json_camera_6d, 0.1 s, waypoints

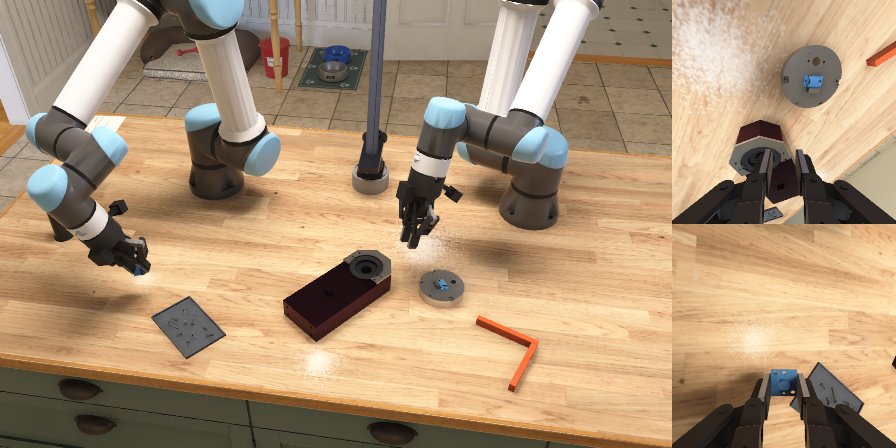R -431 87 1357, 34 56 75, 94 -14 -31, 27. L 161 23 1364, -20 89 40, 40 45 -80, 26. Camera 1025, -1 -77 -64
{"right": {"position": [-0.431, 0.087, 1.357], "rotation": [0.069, -0.814, 0.577, 0.939, -0.142, -0.312], "gripper": 0.027}, "left": {"position": [0.161, 0.023, 1.364], "rotation": [0.896, 0.004, 0.445, 0.395, 0.451, -0.800], "gripper": 0.026}}

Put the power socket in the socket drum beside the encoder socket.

{"right": {"position": [-0.391, 0.064, 1.352], "rotation": [-0.134, -0.843, 0.521, 0.856, -0.364, -0.367], "gripper": 0.022}, "left": {"position": [0.126, -0.007, 1.363], "rotation": [0.831, 0.158, 0.534, 0.431, 0.425, -0.796], "gripper": 0.026}}
